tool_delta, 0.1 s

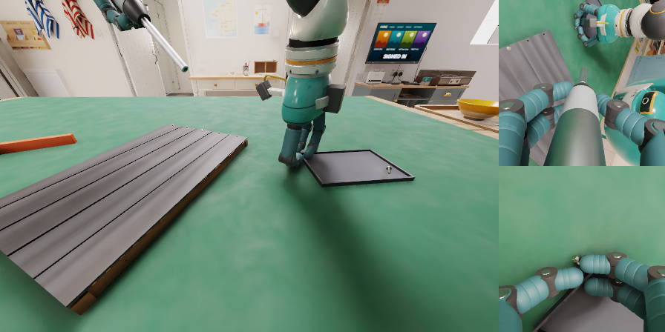R 92 157 264, 11 98 15, 60 -19 78, 0, tips 0 -8 129, 12 6 131, -12 10 130. L -166 -64 315, 64 68 -36, 40 -69 -60, 18, tips 0 20 145, 12 -16 146, -12 -15 145. Base. Camera 158, 0 54 84, 100 0 0

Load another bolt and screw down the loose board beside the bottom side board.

R500501491500500500500t500503498i500495497m500497499 L500500499500500500485t500474488i500524489m500523488 B500500500
